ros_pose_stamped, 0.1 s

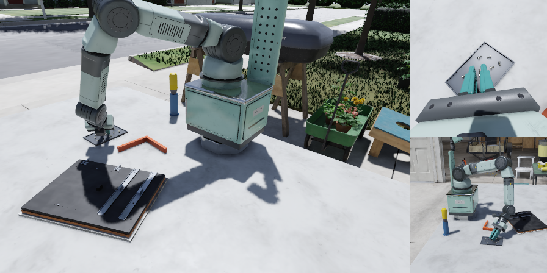R 283 -395 26, -46 -54 -71, -77 64 1, 13. Camera 778 489 527, -70 -53 -48, -61 79 3
pose: {position: {x: 0.2825, y: -0.3953, z: 0.0260}, orientation: {x: 0.391, y: -0.836, z: 0.160, w: 0.349}}
gripper: {position: 0.0131}

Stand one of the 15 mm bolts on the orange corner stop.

pose: {position: {x: 0.2825, y: -0.3956, z: 0.0238}, orientation: {x: 0.392, y: -0.836, z: 0.160, w: 0.349}}
